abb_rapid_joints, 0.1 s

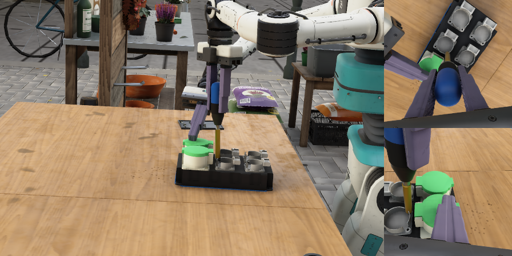R joints 71 19 -102 75 -44 21 -70, 513 129 866, 12 85 -52, 99 -13 1, 0. L joints 83 33 -82 99 86 -99 111, 451 144 955, -3 5 -100, -72 69 6, 36. Torso joints 393. Base. Camera 337 1789 1363, 10 -96 -27, -99 -12 6
T_ROB_R: MoveAbsJ [71.0,18.5,-102.2,74.5,-43.9,21.5,-70.3], vmax, fine, tool0;
T_ROB_R: g_MoveTo 0.0;
T_ROB_L: MoveAbsJ [83.1,33.1,-81.9,98.8,85.5,-98.8,111.3], vmax, fine, tool0;
T_ROB_L: g_MoveTo 35.8;
Set_torso [392.7];
Set_base [0.0,0.0,0.0];

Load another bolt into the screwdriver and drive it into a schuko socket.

T_ROB_R: MoveAbsJ [70.8,17.2,-104.5,72.5,-44.5,22.2,-69.2], vmax, fine, tool0;
T_ROB_R: g_MoveTo 0.3;
T_ROB_L: MoveAbsJ [82.8,33.9,-80.9,98.8,85.9,-97.7,88.9], vmax, fine, tool0;
T_ROB_L: g_MoveTo 26.3;
Set_torso [391.8];
Set_base [0.0,0.1,0.0];
